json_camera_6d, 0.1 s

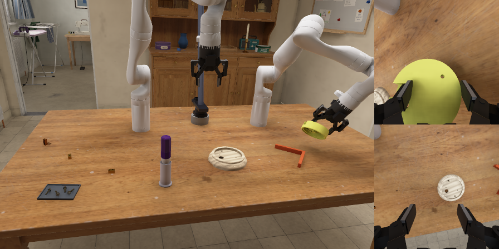R 82 -163 1030, 1 85 53, 100 -1 1, 70. L 604 13 1207, -41 67 61, 85 52 1, 76. Camera 578, 4 -92 -39
{"right": {"position": [0.082, -0.163, 1.030], "rotation": [-0.016, -0.528, 0.849, 1.000, -0.014, 0.010], "gripper": 0.070}, "left": {"position": [0.604, 0.013, 1.207], "rotation": [0.315, -0.526, 0.790, 0.855, 0.519, 0.005], "gripper": 0.076}}

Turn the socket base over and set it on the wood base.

{"right": {"position": [0.108, -0.130, 1.016], "rotation": [0.210, -0.695, 0.688, 0.970, 0.061, -0.234], "gripper": 0.066}, "left": {"position": [0.558, 0.010, 1.180], "rotation": [0.375, -0.311, 0.873, 0.757, 0.647, -0.094], "gripper": 0.066}}
